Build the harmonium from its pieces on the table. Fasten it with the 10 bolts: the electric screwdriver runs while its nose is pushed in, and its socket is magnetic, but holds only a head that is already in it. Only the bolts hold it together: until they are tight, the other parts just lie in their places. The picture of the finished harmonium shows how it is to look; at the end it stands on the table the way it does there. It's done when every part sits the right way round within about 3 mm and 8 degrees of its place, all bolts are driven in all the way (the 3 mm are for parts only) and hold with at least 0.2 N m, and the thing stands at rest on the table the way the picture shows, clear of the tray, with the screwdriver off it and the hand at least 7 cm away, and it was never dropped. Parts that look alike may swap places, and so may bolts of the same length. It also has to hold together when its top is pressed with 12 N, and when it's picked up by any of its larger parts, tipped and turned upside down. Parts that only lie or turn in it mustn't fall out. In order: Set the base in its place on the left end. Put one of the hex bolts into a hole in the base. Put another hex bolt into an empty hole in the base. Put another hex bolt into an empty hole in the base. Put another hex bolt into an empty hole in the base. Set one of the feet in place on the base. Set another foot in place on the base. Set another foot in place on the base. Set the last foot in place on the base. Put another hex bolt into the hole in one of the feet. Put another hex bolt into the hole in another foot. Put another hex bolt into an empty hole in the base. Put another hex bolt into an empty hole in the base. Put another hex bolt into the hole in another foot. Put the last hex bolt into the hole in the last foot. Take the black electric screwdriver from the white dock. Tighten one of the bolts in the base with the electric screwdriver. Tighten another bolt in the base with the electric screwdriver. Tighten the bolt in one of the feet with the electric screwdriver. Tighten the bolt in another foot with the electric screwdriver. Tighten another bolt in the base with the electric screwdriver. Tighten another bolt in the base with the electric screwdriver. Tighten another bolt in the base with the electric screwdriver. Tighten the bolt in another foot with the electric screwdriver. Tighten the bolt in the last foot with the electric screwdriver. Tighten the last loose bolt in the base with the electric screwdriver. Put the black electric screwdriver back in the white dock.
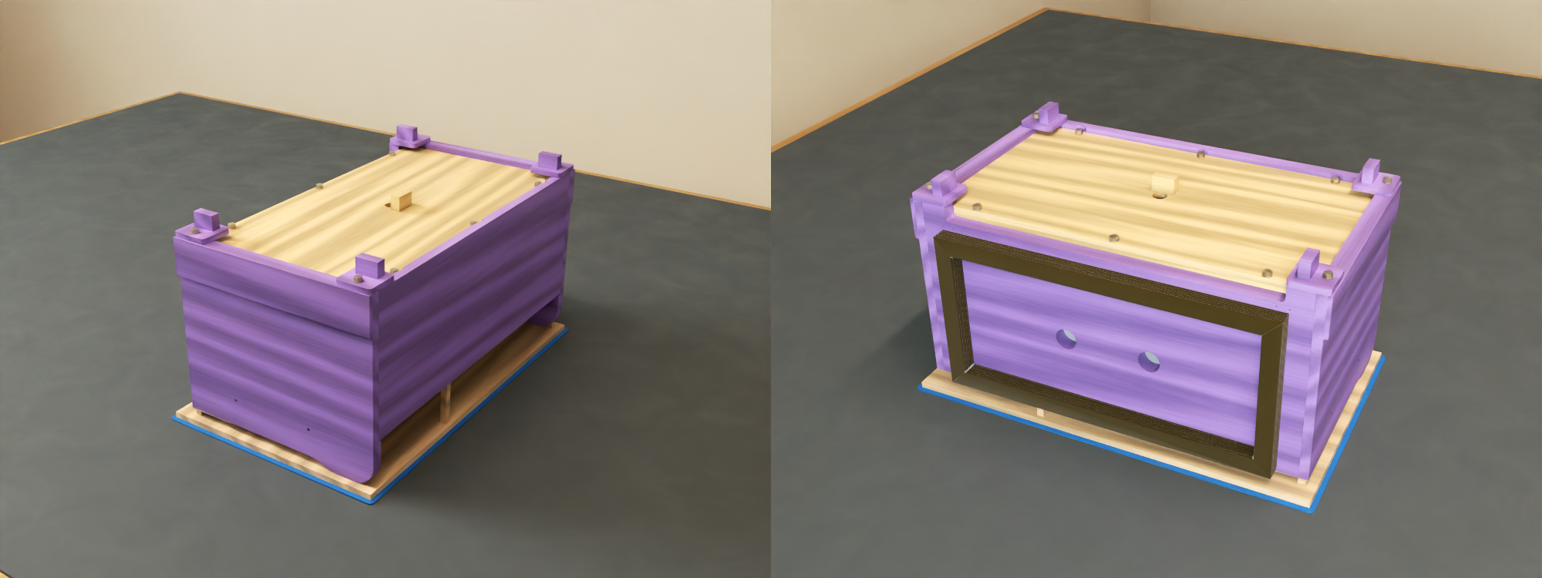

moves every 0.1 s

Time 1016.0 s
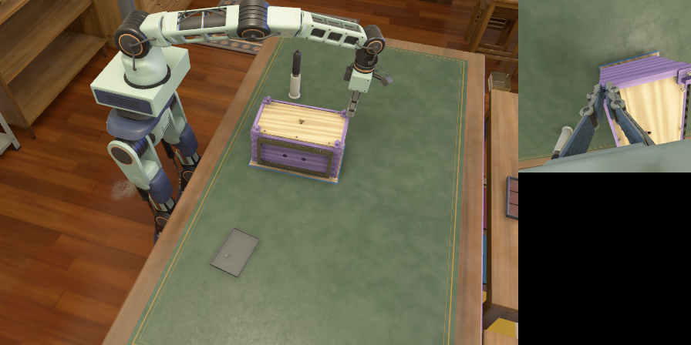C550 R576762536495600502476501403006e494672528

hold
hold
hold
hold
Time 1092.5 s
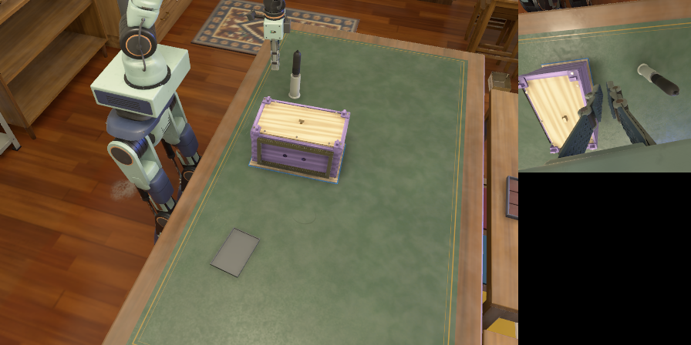C550 R511741578503600499511501599011e447613554

R525493544501493502540
R527496544501493501540
R529498544501493501529
R528501541500493500500
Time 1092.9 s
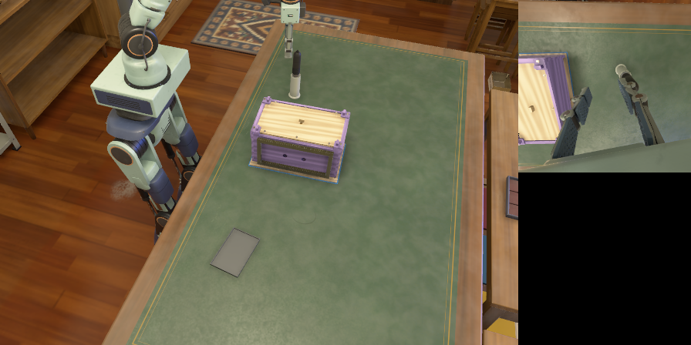C550 R524739598500600500500500600054e458621561

R525504536500493500500
R519508530501495500500
R514512522501496500500
R508513513
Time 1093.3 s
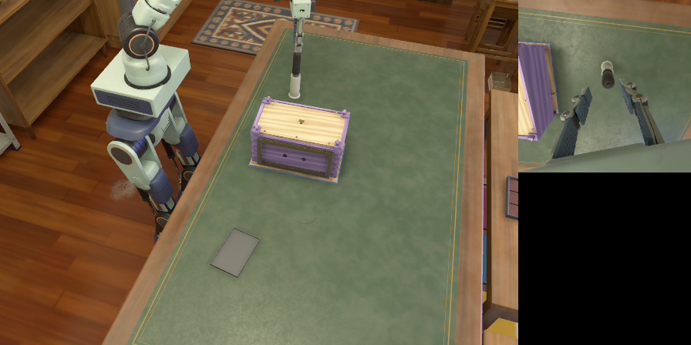C550 R531744610499600500492500600054e467630568

R503511506
R500507502
hold
hold
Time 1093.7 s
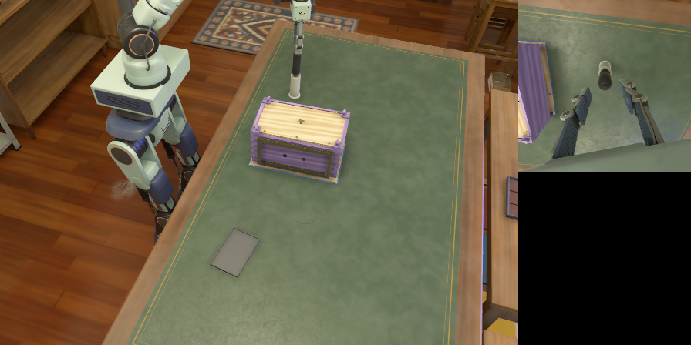C550 R531746610500600500492500600054e468632569

hold
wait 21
R500502500
R501505500
R502511500
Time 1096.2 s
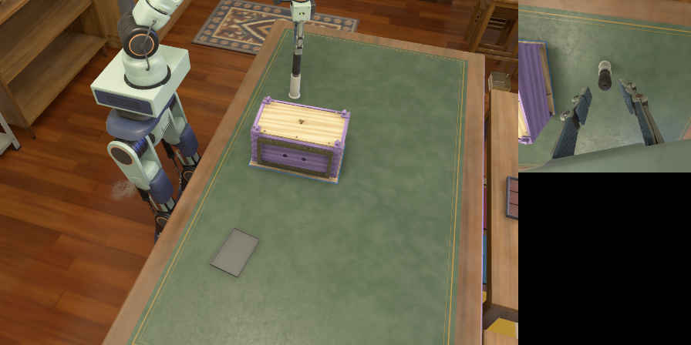C550 R532747610500600500492500600054e469632569

R502518500
R502525500
R501529501
R500531501
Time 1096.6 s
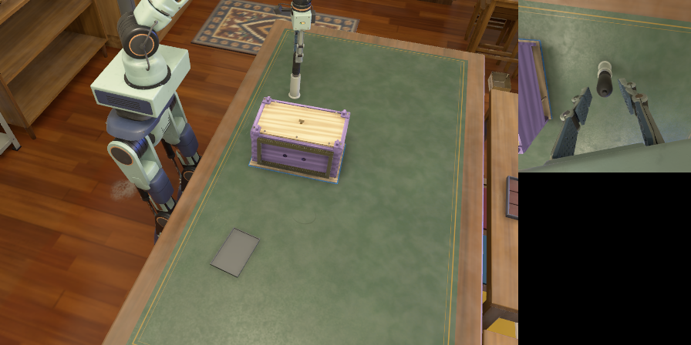C550 R532757611499600500492500600054e473637571

R499531500
R499527500
R500522500
R500516500
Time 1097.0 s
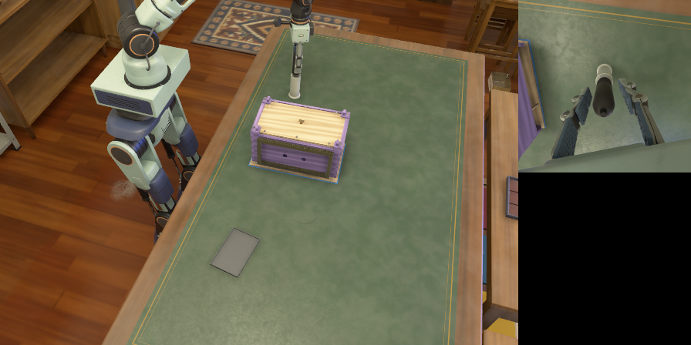C550 R532769611499600500492500600054e477644574

R501510500
R500505500
R500502500
R500500500
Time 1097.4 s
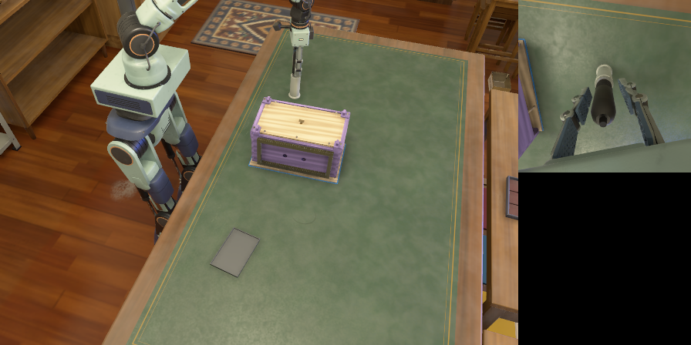C550 R532772611499600500492500600054e477645574

hold
R500500500500500500460
R500500500500500500460
R500500500500500500460
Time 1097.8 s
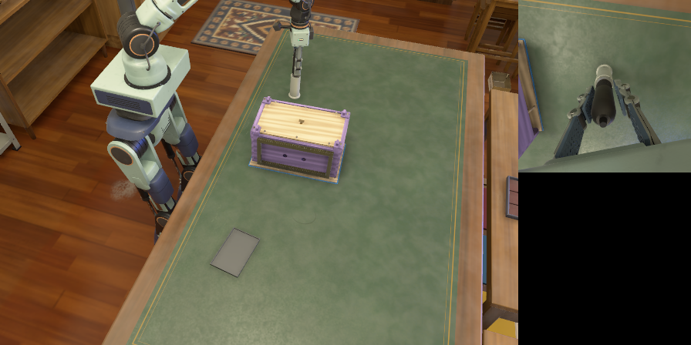C550 R532772611500600500492500600031e477645574

R500500500500500500463
hold
hold
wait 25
R500497500
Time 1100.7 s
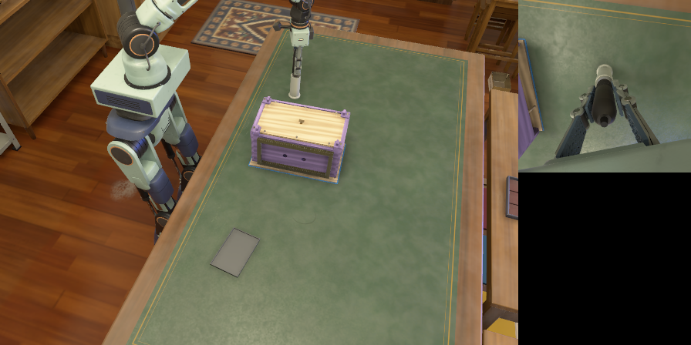C550 R532772611500600500492500600030e477645574

R500493500
R500486500
R500479499
R501472499
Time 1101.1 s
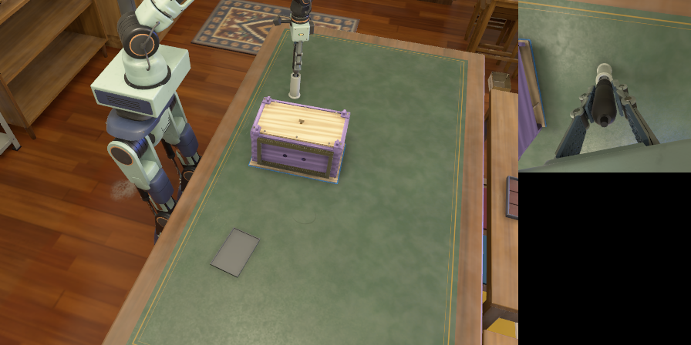C550 R532765611500600500492500600030e476642573

R501467499
R499464500
R497465500
R498464498
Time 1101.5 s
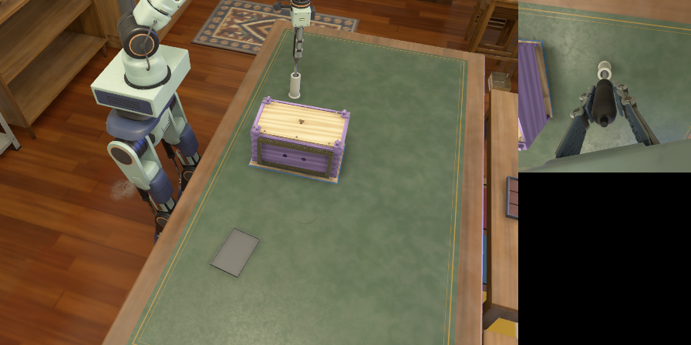C550 R532750610500600500492500600030e470635570

R501462494
R502465486500502501500
R502471477500503501500
R503477468500504500500
